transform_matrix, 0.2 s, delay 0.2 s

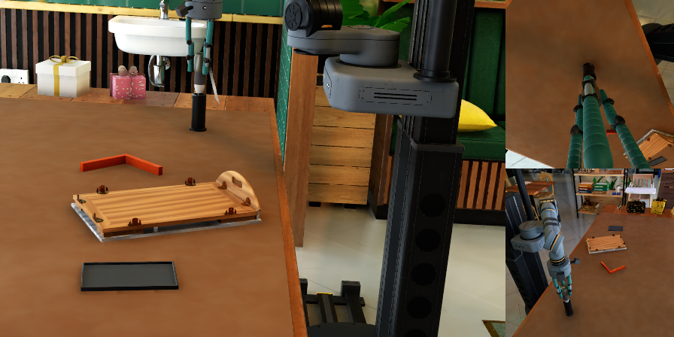R 476 -327 177, 2 -3 -100, -99 -10 -2, 37. Base. Camera 314 1855 528, 0 -96 -28, -100 -2 6
matrix: 0.102 -0.995 0.018 0.476 -0.994 -0.102 -0.027 -0.327 0.029 -0.016 -0.999 0.177; gripper: 0.037
base: 0.000 0.000 0.000

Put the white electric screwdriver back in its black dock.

matrix: 0.102 -0.995 0.019 0.477 -0.994 -0.102 -0.027 -0.326 0.029 -0.016 -0.999 0.172; gripper: 0.020
